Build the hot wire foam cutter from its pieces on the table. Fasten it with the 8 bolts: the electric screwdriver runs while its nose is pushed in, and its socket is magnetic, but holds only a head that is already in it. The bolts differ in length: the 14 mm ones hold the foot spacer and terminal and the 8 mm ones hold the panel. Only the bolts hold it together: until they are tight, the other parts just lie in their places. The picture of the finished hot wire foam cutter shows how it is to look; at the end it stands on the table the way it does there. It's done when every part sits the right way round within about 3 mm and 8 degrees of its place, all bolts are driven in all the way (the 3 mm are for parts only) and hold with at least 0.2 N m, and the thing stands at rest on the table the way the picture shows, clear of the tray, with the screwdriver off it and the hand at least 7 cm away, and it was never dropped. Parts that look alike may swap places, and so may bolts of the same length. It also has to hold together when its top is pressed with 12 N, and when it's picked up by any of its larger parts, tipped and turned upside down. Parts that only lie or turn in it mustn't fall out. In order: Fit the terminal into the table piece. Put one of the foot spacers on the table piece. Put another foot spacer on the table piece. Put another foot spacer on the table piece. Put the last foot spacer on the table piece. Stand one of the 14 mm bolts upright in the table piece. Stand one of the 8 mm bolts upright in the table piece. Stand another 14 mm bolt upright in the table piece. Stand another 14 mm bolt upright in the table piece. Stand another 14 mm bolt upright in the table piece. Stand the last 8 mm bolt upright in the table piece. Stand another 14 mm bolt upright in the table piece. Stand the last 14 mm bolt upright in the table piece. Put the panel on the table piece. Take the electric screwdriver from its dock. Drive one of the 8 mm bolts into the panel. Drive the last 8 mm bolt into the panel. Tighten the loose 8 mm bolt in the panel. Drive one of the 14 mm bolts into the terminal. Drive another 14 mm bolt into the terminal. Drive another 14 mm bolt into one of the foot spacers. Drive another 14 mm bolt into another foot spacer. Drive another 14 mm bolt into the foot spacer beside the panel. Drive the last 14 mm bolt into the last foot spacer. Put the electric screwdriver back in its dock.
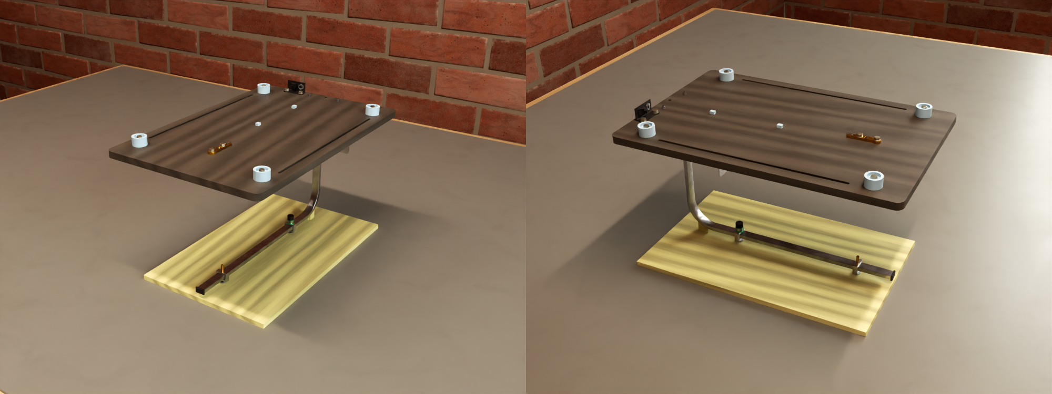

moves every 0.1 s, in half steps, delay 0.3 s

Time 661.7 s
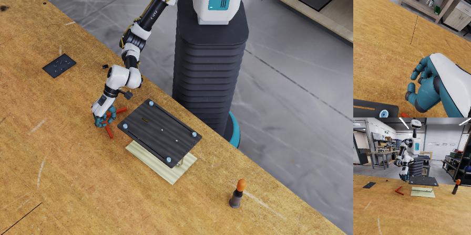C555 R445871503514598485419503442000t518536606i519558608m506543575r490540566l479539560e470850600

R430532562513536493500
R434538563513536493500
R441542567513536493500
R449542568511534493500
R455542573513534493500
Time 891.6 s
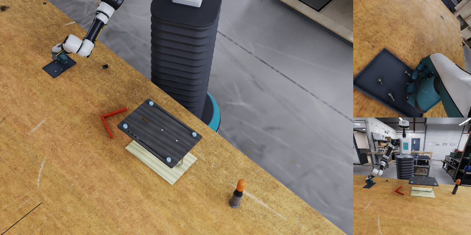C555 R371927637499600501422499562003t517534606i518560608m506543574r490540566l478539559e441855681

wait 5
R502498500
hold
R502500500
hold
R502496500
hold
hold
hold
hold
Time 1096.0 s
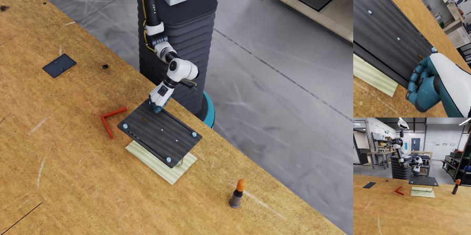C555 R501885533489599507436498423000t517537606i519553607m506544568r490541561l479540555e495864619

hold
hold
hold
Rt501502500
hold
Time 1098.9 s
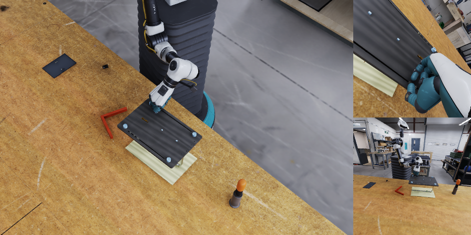C555 R501884533489599507436498423001t518535606i518557607m506544568r490541561l479540555e496864619

R493470509m500500502r499500502l500500502
Rm500500502
Rm500500502r500500502
Rm500500502
Rm500500502r500499501
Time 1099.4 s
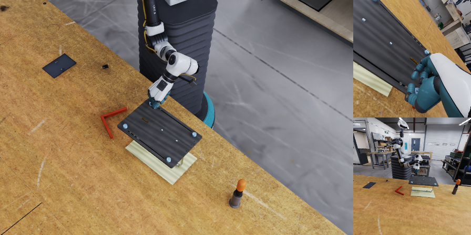C555 R499877534489599507436498423002t518535606i518559608m506544571r490541564l479540559e496864617

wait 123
R496492500498500502500t500499500i500501500
R476474497497500508500
R451460491495502513500
R426464484492502519500
R411474479488502523500
R407476474484504524500
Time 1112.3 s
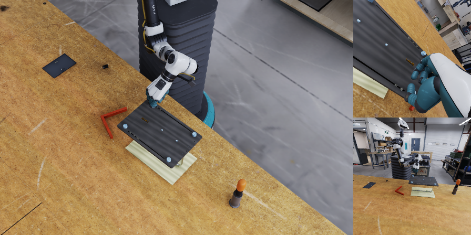C555 R496874533485599505436495423003t518534606i519560608m506544574r490540566l479540559e494864616

R408468469480506522500
R412460465478506518500
R417452460475506515500
R421446454471506511500
R424444450469508507500
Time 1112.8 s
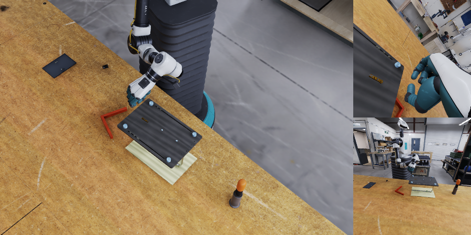C555 R473867526468594495436474427003t518534606i519560608m506544574r490540566l479540559e477862612

R430446451466508502500
R439456452465510494500
R445474458468512485500
R450500467478514480500
R460536484489514475500
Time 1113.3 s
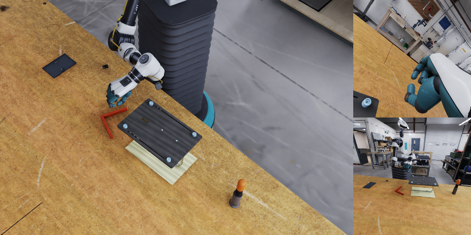C555 R453855513462588473434453441003t518534606i519560608m506544574r490540566l479540559e456855606

R470568499501514474500
R482588516509514475500
R491592527516514478500
R498594538520512482500
R503590546520512484500
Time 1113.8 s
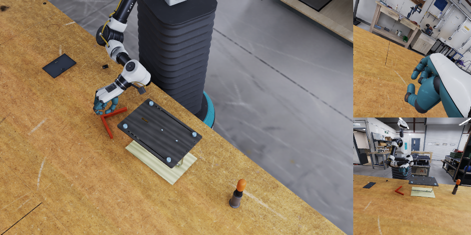C555 R443863507475591468419462455003t518534606i519560608m506544574r490540566l479540559e444848605

R505590552523512486500
R506586554523510486500
R506586558523510486500
R504580558521510488500
R504566554519508490500
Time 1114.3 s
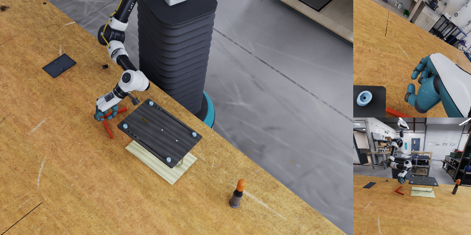C555 R443887518487598486410483460003t518534606i519560608m506544574r490540566l479540559e445851610

R505550544515506492500
R506536534512504495500
R505526524510504495500
R503512514
hold
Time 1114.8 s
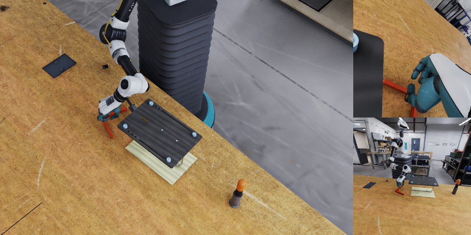C555 R444905531496600502406497465003t518534606i519560608m506544574r490540566l479540559e446854616

hold
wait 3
R502498500 B500500497
B501501488
B502502477
B502503465
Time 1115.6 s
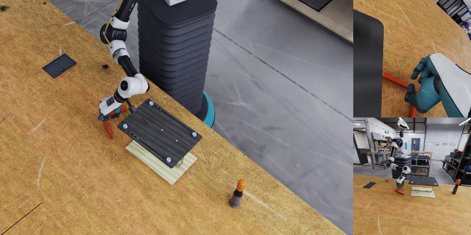C555 R444907534498600505406500466003t518534606i519560608m506544574r490540566l479540559e446855617

B503503454
B504504445
B505505437
B505505431
B505505426
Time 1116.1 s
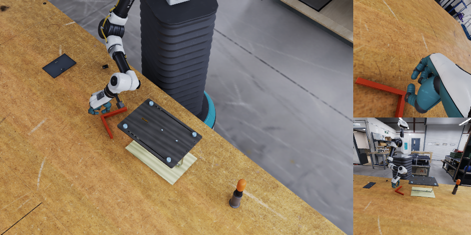C555 R430907544499600506402500478003t518534606i519560608m506544574r490540566l479540559e443855625

B505505422
B505505422
B506506423
B506506425
B505505430
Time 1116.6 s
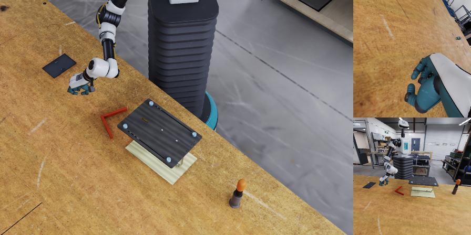C555 R404907572500600506400500505003t518534606i519560608m506544574r490540566l479540559e438855646

B504504436
B504504444
B503503453
B502503462
B502502474
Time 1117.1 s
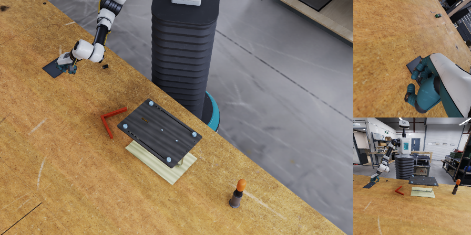C555 R386907604502600505405500531003t518534606i519560608m506544574r490540566l479540559e439855668

B501501486
hold
hold
hold
hold
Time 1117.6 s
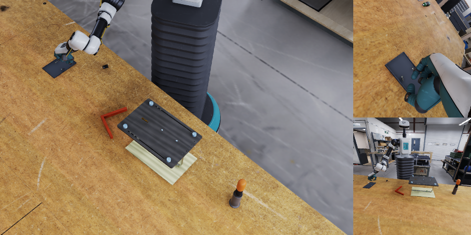C555 R382907619502600505409500540003t518534606i519560608m506544574r490540566l479540559e441855678

hold
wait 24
R489504513500504500500
R471514533498512502500
R455522553496518504500
R447526566496522504500
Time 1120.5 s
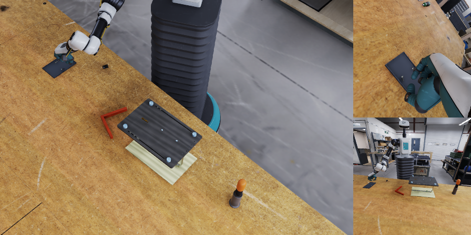C555 R382907618502600505408500540003t518534606i519560608m506544574r490540566l479540559e441855678

R449526566496522504500
R454526557496520504500
R466522540496516504500
R479520526498510504500
R491518513498506502500
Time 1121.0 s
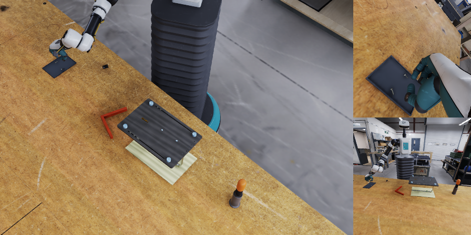C555 R371914631501600503416499553003t518534606i519560608m506544574r490540566l479540559e435850684

R499516506
R502510500
hold
hold
R502496500
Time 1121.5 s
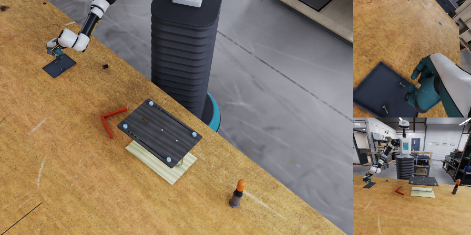C555 R365919638499600500421499561003t518534606i519560608m506544574r490540566l479540559e434849684

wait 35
R500498500
R498506498500502502500
R497512494500504502500
R497516492500506502500
R497516492
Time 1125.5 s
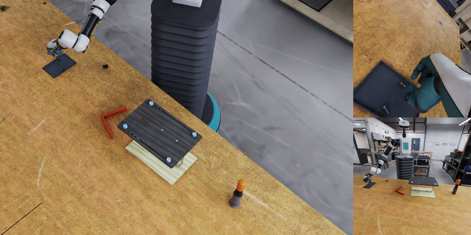C555 R365920638499600501421499561003t518534606i519560608m506544574r490540566l479540559e435850684

R500514496502502500500
R502512498
R502508500
R502504500
hold
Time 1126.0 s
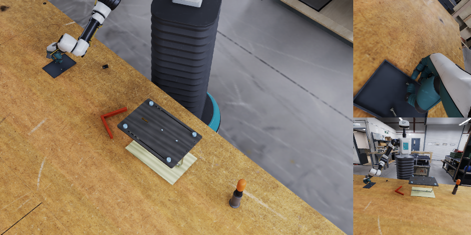C555 R364925636498600501423498563003t518534606i519560608m506544574r490540566l479540559e437852678

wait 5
R502498500
hold
R502500498
R502500498
R502500500
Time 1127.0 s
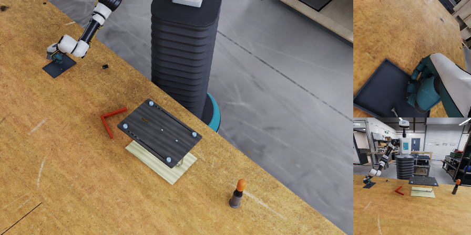C555 R364926636498600501423498563003t518534606i519560608m506544574r490540566l479540559e438853677

hold
R502500500
hold
R502500500
R502496500i499501501
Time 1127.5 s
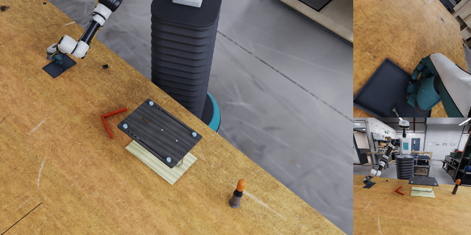C555 R364927636498600501422498563003t518534606i519560608m506544574r490540566l479540559e438853676

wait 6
R504498498
R508498495498502500500
R511498493
R511500491
R511500491
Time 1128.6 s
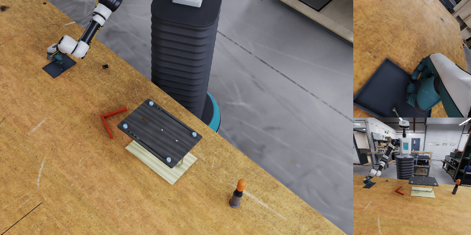C555 R364927636498600501423497563004t518534606i518560608m506544574r490540566l479540559e438853676

R511500491
R511500491
R511498491
R511498491
R511498491
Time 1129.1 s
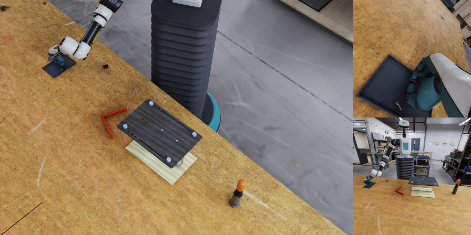C555 R367928634498600501423498564004t518534606i518561608m506544574r490540566l479540559e439854675

R507492493
R502482500
R499470506t500501500i500498499
R505458514t500502499i500497498m500500498r500501498l500500499
R512460515m500500497r500500497l500500498
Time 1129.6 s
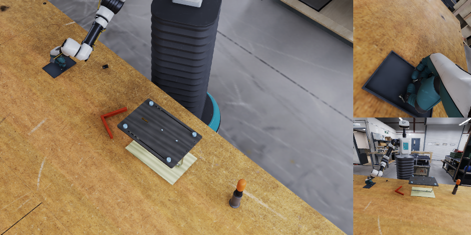C555 R369928632498600500423498564004t518534606i518561608m506544574r490540566l479540559e441855674

R509476509m500500497r500500497l500500497
Rt500501500m500500497r500500497
Rl501500498
R502496498m500500498r500501498
Rt500501500i500499500
